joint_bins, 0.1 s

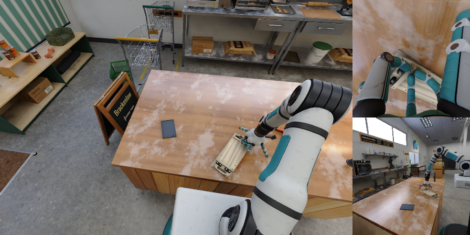R joints 22 51 102 8 26 -159, 551 -182 27, 4 5 -100, -63 78 1, 16, tips 0 -16 132, 113 -37 129, 9 13 133, -9 13 133, -112 -37 129. Torso joints 720. Base. Camera 18 197 900, 61 9 -78, 15 -99 0

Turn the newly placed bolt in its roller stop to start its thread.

128 128 128 128 128 128 18 128 130 128 128 128 128 127 126 128 130 126 128 128 128 128 128 128 128 128
